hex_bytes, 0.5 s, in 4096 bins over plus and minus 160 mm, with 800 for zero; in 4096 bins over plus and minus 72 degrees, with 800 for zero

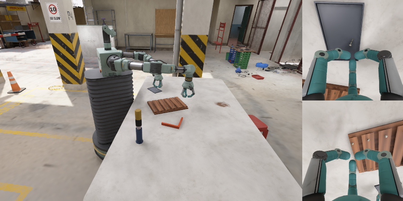R 302 601 1203, 0 100 0, -90 0 44, 13, tips 0 -15 132, 12 7 132, -13 7 133. L 76 666 1564, 0 100 -1, 42 1 91, 12, tips 0 14 132, 12 -7 133, -12 -7 133. Base. Camera 702, 0 47 88, 100 0 0

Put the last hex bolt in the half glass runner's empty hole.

800800800800800800E7C8008008008008008008008008008097C489E8008038D7EB0800800800800800800800800800800800800
